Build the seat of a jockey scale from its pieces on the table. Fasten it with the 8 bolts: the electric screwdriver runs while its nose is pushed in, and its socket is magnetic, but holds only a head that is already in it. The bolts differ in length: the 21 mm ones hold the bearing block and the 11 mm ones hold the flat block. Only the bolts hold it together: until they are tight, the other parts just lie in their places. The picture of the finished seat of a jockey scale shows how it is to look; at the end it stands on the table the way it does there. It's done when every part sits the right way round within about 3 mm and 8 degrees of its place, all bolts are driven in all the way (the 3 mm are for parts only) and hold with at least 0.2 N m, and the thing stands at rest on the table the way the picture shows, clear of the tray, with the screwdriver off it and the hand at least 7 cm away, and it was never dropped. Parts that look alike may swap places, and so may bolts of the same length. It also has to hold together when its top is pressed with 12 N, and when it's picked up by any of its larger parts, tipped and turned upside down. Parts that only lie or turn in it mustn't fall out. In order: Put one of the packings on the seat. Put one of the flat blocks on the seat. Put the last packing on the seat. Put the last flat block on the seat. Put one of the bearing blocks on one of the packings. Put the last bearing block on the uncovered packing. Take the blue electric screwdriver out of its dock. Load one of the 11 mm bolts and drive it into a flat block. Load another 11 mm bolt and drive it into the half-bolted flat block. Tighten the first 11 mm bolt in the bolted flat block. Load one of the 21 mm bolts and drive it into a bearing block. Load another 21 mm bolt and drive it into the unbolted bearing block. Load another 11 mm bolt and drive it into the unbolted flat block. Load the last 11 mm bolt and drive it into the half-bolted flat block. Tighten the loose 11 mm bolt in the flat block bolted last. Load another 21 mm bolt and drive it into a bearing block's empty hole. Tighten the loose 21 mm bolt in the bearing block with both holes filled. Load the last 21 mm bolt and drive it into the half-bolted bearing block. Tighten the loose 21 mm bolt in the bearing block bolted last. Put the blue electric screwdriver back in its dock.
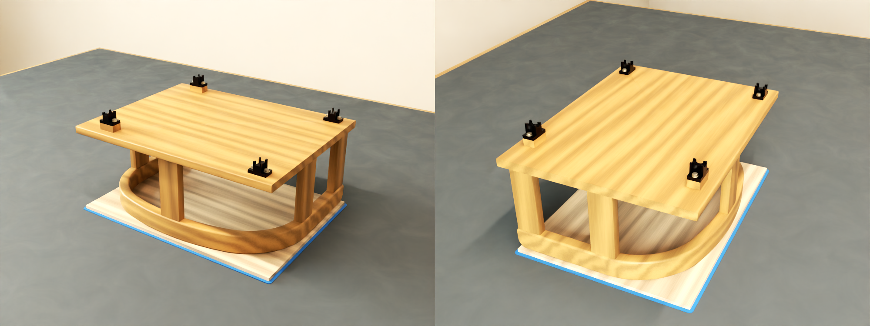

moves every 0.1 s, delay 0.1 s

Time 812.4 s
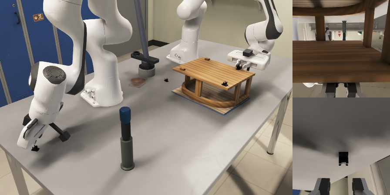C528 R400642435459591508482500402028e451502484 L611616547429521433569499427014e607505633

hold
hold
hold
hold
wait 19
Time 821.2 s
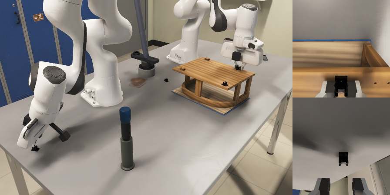C528 R400642435459591508482500402028e451502484 L610619546500600500568500427014e583495635

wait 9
L500498500
L500494500
L501490499500496500500
L502487497500490500500
L504487495500482500500
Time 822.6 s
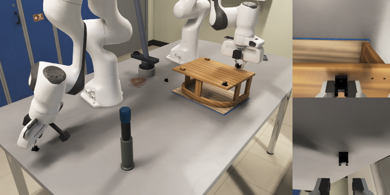C528 R400642435459591508482500402028e451502484 L611616546500600500571500430014e583495636

L505488494500473500500
L507492493500466500500
L507495491500462500500
L508498491500461500500
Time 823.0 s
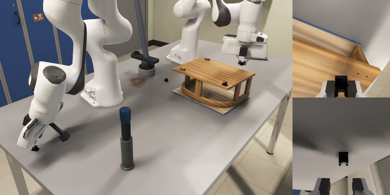C528 R400642435459591508482500402028e451502484 L613612543500600500594500465014e582494636

L508499490500461500500
L508500491500460500500
L508501491500460500500
L507502491500463500500
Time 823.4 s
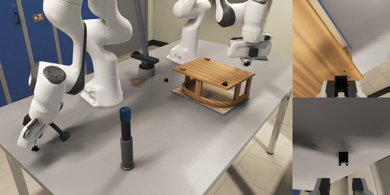C528 R400642435459591508482500402028e451502484 L617611539500600500597500524014e583496633

L507502492500468500500
L505502494500475500500
L503502497500483500500
L501502498500491500500
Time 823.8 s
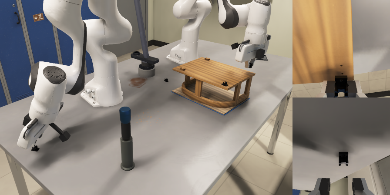C528 R400642435459591508482500402028e451502484 L619612536500600500577500563014e584498630

L501501499
hold
hold
L500500500500499500500
hold
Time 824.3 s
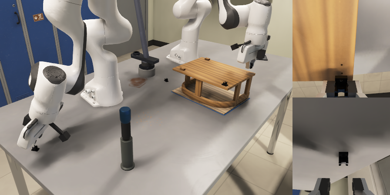C528 R400642435459591508482500402028e451502484 L619613536500600500574500567014e584498630

hold
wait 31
L500502500
L500505500
L500509500
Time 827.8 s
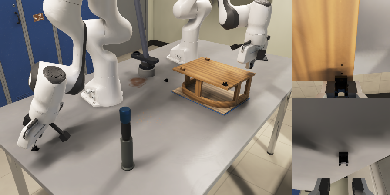C528 R400642435459591508482500402028e451502484 L619613536500600500574500568014e584498629

L500510500
L500509500499499499500
L500506500
L500504501500500500500
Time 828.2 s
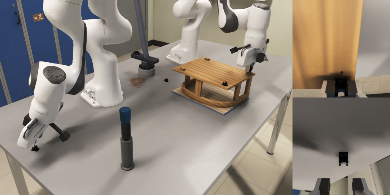C528 R400642435459591508482500402028e451502484 L619617536501600500573500568014e585499628

L500503501
L500502500
L500502500
L500502500
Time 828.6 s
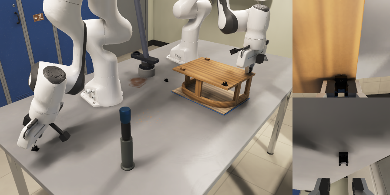C528 R400642435459591508482500402028e451502484 L619618536500600500573500568014e585500627

L500502500
L500502500
hold
hold
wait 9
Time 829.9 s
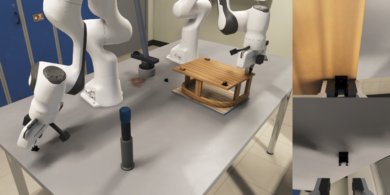C528 R400642435459591508482500402028e451502484 L619619536500600500573500568014e585500627

hold
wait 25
L500501500500500500515
L500501500500500500509
hold
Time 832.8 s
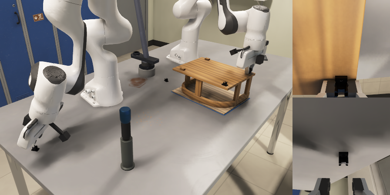C528 R400642435459591508482500402028e451502484 L619619536500600500573500568014e585500627

L500500500
hold
L500497500
L500495500
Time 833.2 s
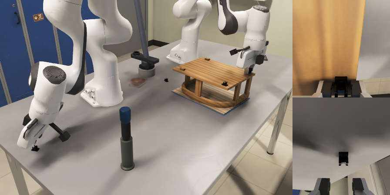C528 R400642435459591508482500402028e451502484 L619619536500600500573500568023e585500627

L500491499
L499487500500501500500
L496483501500504500500
L490480503500510500500
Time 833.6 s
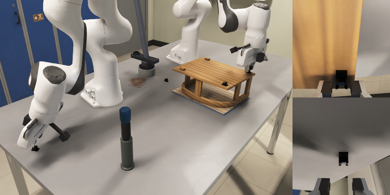C528 R400642435459591508482500402028e451502484 L619616536500600500574500568023e585499628

L480481506500518500500
L469484508500527500500
L460490511501535500500
L456496513501540500504
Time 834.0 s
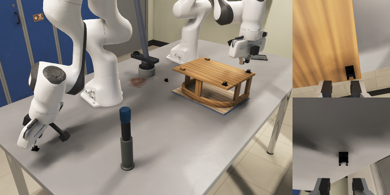C528 R399642435459591508482500402028e451502484 L611608538500600500588500547023e581495635

L454500514500542500500
L454502514500542500500
L454501513500542500500
L454501513501542500500
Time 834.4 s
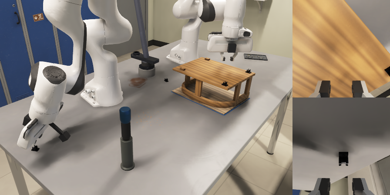C528 R400642435459591508482500402028e451502484 L592607544501600499599499488027e574491642

L453501513501542500500
L454502513500542501500
L454501513500542501500
L454501513500542500500
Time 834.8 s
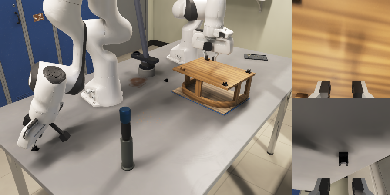C528 R400642435459591508482500402028e451502484 L573608550501600500573499432027e569490647

L454501513501542500500
L454502513501542500500
L454503513500541501500
L454505514500541501500
